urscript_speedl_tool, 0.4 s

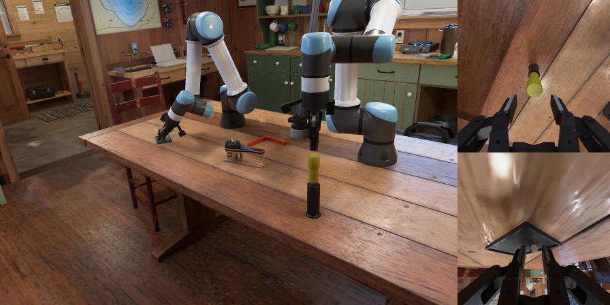R -394 611 1765, -57 77 28, -44 0 -90, 28. L 221 386 981, 0 100 0, 27 0 96, 56. Camera 641, -3 38 92, 100 8 0

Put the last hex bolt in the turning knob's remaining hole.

speedl(in_tool([0.000, 0.000, 0.000, 0.00, 0.00, 0.00]), a=5) # right
rq_move(225) # right
speedl(in_tool([0.000, 0.000, 0.000, 0.00, 0.00, 0.00]), a=5) # left
rq_move(89) # left
